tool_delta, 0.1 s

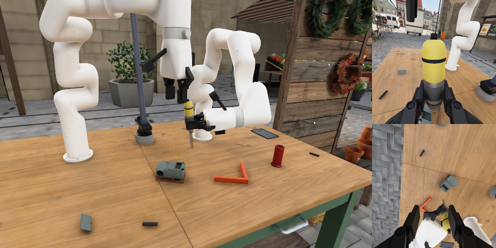R -26 119 610, 0 100 0, -61 1 79, 54. L 29 240 702, -99 12 -8, -10 -15 98, 31. Camera 480, 1 33 94, 100 -3 0

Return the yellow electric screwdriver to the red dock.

R534480542500500474500 L508494466508474471469
